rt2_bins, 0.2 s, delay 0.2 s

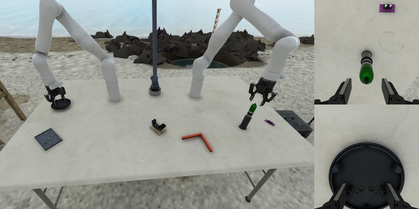R 123 -720 49, 0 0 -100, 84 -54 0, 63. L 441 550 227, 0 0 -100, 87 50 0, 52. Camera 1085 -99 741, -78 9 -62, 9 100 2

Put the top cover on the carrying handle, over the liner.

0 144 154 135 129 128 157 96 128 128 128 128 128 128 100
